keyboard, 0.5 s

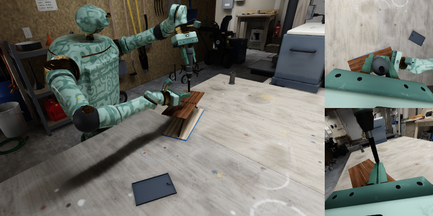R 99 410 866, 84 17 52, 53 0 -85, 2. L 111 241 866, 22 91 -34, -85 0 -53, 31. Base. Camera 601, -3 48 87, 100 6 0

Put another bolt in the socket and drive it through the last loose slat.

R> x2 L> f1 x31
